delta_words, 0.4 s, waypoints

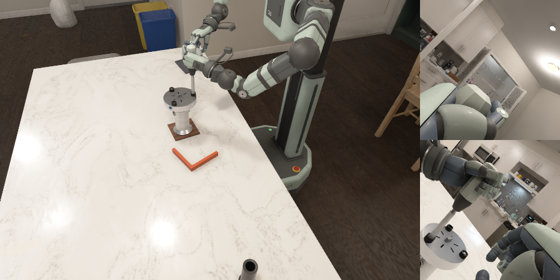R -50 571 1085, -20 89 -42, -65 -44 -62, 6, tips 15 26 90, 15 53 92, 5 36 62, -8 34 55. L -86 488 988, -33 -19 92, 91 21 37, 0, tips 32 -52 88, 17 -31 66, 5 -27 62, -7 -24 59. Base. Camera 1613, 0 70 71, 100 1 0

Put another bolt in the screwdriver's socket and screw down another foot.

R right 0 open 1t500500500i500500500m500500500r500500500 L down 6 near 1 tipaway 0t497489493i500494477m500489482r499488483
